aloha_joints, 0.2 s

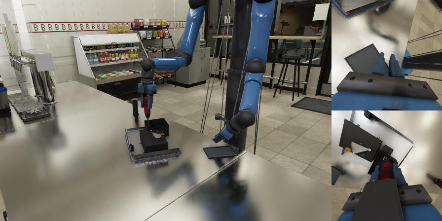R joints -8 16 81 1 -89 -7, 566 -141 194, 15 4 -99, 26 -97 0, 36. L joints 25 6 59 37 -90 75, 386 208 61, -6 -69 -72, -94 -20 26, 16. Torso joints 844. Base. Camera 1234 821 597, -60 -72 -35, -76 65 -3
[0.432, 0.109, 1.024, 0.648, -1.566, 1.301, 0.17, -0.145, 0.285, 1.418, 0.019, -1.551, -0.115, 0.38, 0.844, 0.000, 0.000, 0.000]

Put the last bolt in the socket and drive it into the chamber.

[0.432, 0.109, 1.021, 0.648, -1.564, 1.299, 0.17, -0.144, 0.286, 1.422, 0.019, -1.556, -0.116, 0.00, 0.844, 0.000, 0.000, 0.001]
